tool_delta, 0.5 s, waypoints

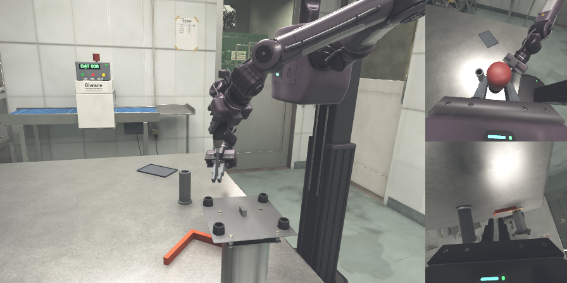R 24 375 927, -18 46 -87, 95 -15 -27, 9. L 21 185 853, -32 73 61, 89 0 47, 33. Base. Camera 447, 1 25 97, 100 -3 0

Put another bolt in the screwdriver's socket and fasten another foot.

R481468467506516566501 L474439394525499474467 B500500500
